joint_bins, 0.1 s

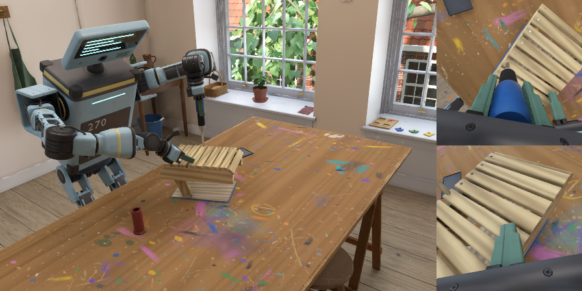R joints 111 24 -104 99 -109 23 17, 531 78 187, 29 75 -60, 93 -36 0, 0. L joints 129 46 -86 108 99 -103 -72, 470 231 338, 7 8 -99, 72 -70 0, 36. Torso joints 436. Base. Camera 1536 -932 868, -59 70 -40, 78 63 -6

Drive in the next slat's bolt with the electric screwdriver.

128 128 128 128 128 128 128 0 128 128 128 128 128 128 128 61 128 128 128 128
